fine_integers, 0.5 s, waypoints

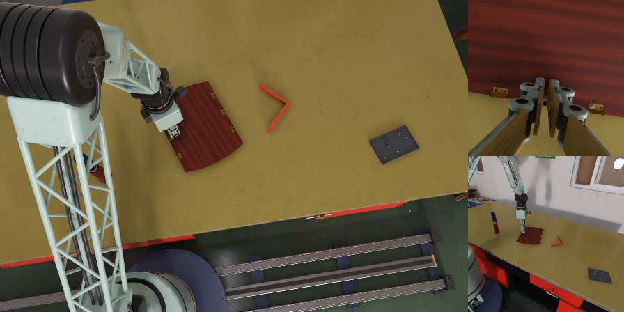R 595 -155 47, 0 -1 -100, -92 -38 0, 6. Base. Camera 107 -308 1235, 30 -3 -95, -14 -99 -1
59492,-15492,4671,26014,-17421,152,592,0,0,0

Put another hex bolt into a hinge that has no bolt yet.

59400,-15262,4455,25999,-17579,94,0,-5,-3,-3
